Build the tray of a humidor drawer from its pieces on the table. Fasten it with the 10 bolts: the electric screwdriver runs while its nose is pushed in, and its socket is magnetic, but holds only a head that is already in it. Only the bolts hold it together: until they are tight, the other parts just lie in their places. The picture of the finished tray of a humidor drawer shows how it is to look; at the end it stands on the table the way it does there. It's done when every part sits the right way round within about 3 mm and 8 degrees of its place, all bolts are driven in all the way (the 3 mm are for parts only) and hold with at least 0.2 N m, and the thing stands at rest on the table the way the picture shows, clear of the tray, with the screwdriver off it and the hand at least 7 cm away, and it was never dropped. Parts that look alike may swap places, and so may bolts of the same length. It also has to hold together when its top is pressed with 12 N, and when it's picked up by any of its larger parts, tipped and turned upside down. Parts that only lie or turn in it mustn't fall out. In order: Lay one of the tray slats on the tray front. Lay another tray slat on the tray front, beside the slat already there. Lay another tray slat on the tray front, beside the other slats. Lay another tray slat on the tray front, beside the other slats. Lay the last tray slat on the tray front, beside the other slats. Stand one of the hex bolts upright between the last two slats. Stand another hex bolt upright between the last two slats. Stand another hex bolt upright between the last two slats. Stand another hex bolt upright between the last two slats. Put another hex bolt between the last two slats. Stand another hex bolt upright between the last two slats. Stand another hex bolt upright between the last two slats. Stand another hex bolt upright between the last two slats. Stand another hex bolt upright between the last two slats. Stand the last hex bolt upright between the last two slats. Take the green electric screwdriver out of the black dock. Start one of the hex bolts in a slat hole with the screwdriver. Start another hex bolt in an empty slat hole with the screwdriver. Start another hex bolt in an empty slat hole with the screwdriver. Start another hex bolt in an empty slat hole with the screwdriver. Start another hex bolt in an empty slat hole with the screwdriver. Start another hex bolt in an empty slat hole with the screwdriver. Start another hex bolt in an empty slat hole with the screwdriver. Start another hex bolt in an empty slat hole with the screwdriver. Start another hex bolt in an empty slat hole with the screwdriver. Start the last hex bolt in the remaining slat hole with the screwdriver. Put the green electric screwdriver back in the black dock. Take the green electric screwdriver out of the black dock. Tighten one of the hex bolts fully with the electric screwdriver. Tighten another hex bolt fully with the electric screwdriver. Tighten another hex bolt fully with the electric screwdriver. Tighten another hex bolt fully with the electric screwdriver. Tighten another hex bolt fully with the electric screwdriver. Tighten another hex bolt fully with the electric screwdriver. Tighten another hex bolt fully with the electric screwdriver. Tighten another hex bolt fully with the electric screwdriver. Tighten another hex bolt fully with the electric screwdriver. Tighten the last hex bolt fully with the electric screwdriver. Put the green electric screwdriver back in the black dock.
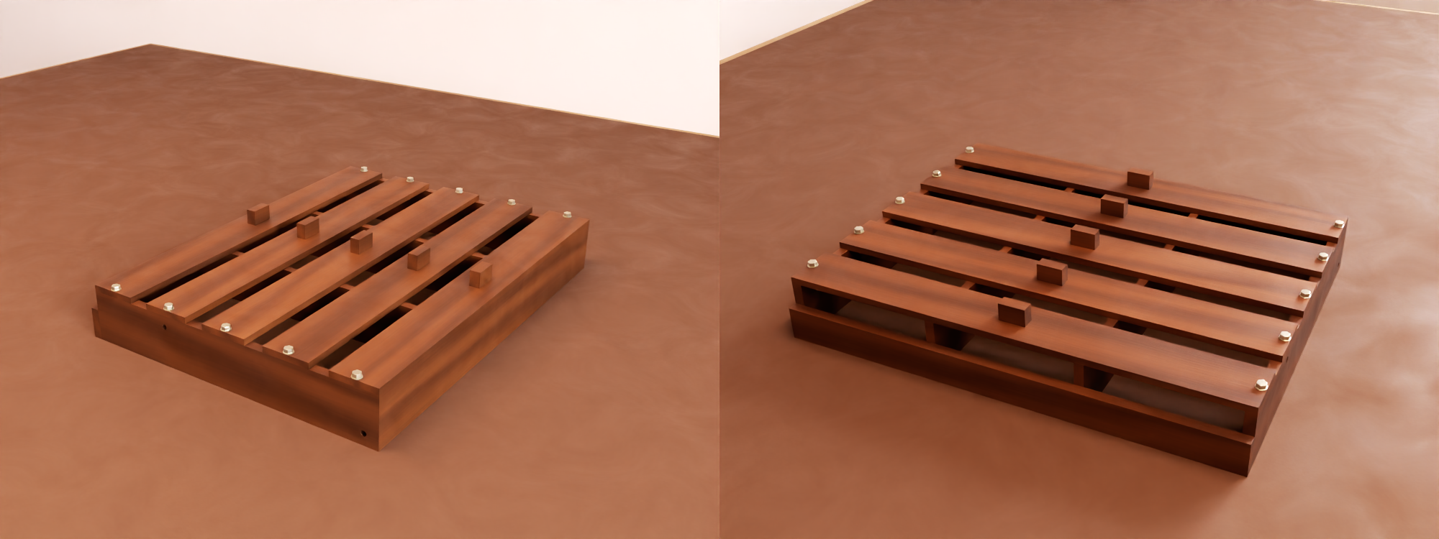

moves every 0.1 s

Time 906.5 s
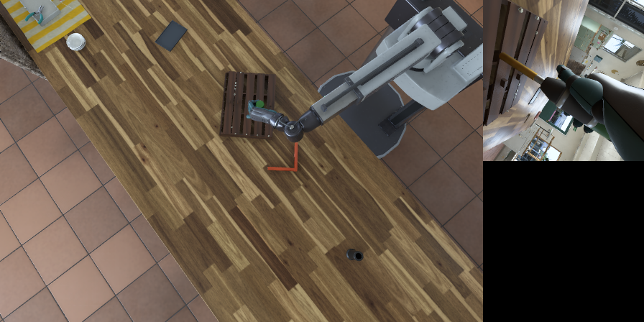C578 R508808386483526595403511479000t565597578i521543587m505534582r489534577l472541573e564783358

R473495542499497500500
R474496542499497500500
R474499541
R473502541500497500500
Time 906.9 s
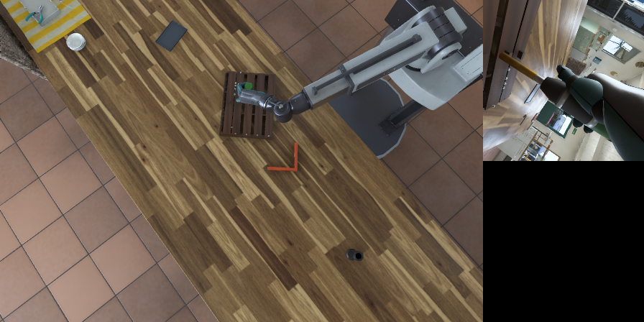C578 R497807403480526594404511476000t564597578i521543587m505534582r489534577l472541573e555782373

R473504541
R474504540499497500500
R477506535
R482508528500498500500
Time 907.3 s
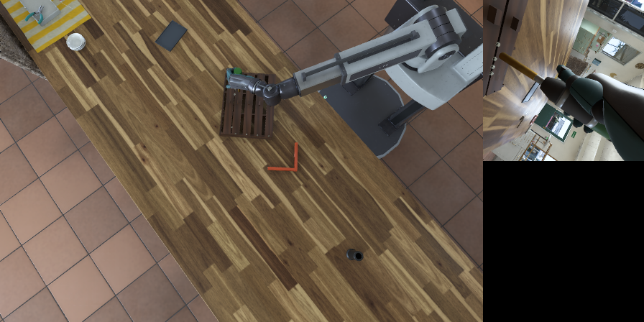C578 R486809420477527594404511473000t564597578i521543587m505534582r489534577l472541573e547784388

R489510517
R495510507
R499507501499499500500
hold
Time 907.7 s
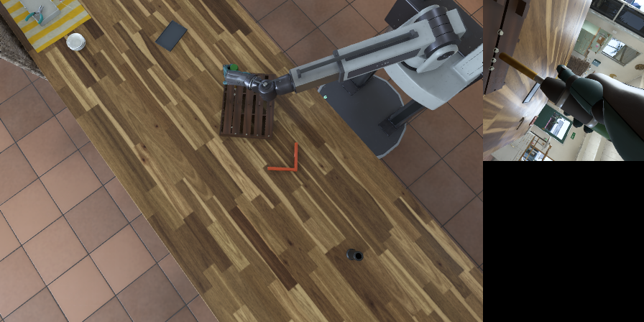C578 R483813425476526593405511472000t564597578i521543587m505534582r489534577l472541573e544787392

hold
hold
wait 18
R499500500500501500500
R499502501500504500500
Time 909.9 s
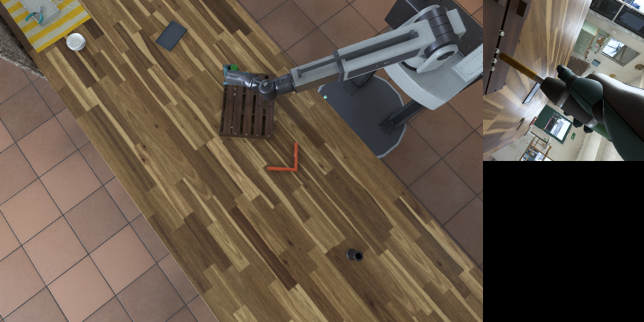C578 R483813425476526593405511472000t564597578i521543587m505534582r489534577l472541573e544787392

R498504501500508500500
R500505501499510500500
R501504500499510500500
R502503500500507499500
